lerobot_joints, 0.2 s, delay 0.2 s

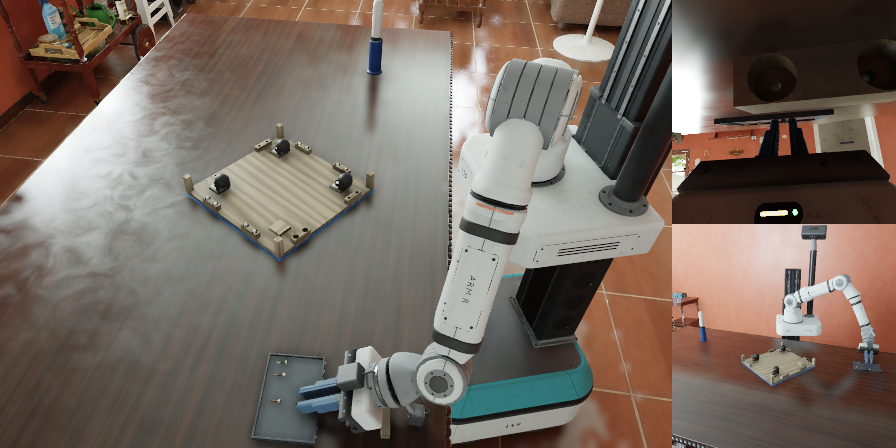R joints -54 59 91 -91 54 -34, 583 416 19, 83 -23 -50, 27 96 0, 13. Torso joints 455. Base. Camera 612 829 776, -13 -72 -68, -99 17 0
{"j1.pos": -54.2, "j2.pos": 59.3, "j3.pos": 91.5, "j4.pos": -91.2, "j5.pos": 54.3, "j6.pos": -34.4, "grip.pos": 12, "t1.pos": 455.0, "forward.pos": 0.0, "left.pos": 0.0, "turn_left.pos": 0.0}

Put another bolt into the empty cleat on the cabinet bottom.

{"j1.pos": -54.1, "j2.pos": 59.9, "j3.pos": 91.1, "j4.pos": -91.4, "j5.pos": 54.2, "j6.pos": -34.1, "grip.pos": 12, "t1.pos": 455.0, "forward.pos": 0.0, "left.pos": 0.0, "turn_left.pos": 0.0}
